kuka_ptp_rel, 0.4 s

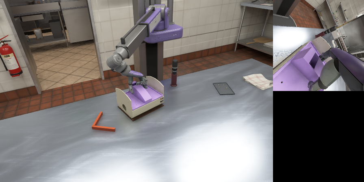R joints 44 82 294 35 -105 -152, 632 -409 122, 33 8 -94, -24 97 0, 76, tips 15 2 122, 24 93 122, 6 93 123, -8 31 78, -18 32 70. Torso joints 682. Base. Camera 1529 -723 711, -80 27 -53, 35 93 -6

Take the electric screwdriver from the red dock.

PTP_REL {A1 0.36, A2 1.53, A3 -5.4, A4 0.12, A5 -1.46, A6 0.60}
GRIP(76.1)
